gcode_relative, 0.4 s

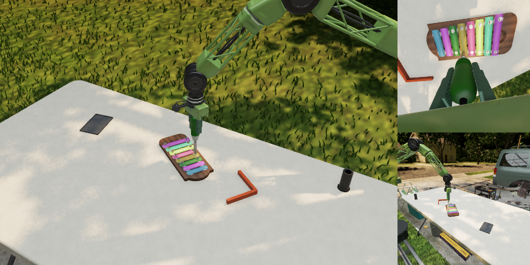R 1005 138 149, -1 0 -100, 69 -73 0, 36. Base. Camera 812 1473 1123, 11 -80 -59, -99 -14 1

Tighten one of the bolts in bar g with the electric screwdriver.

G91 G1 X-1.6 Y-2.7 Z-0.6 A0.1 B0.1 C-16.2 S20.3
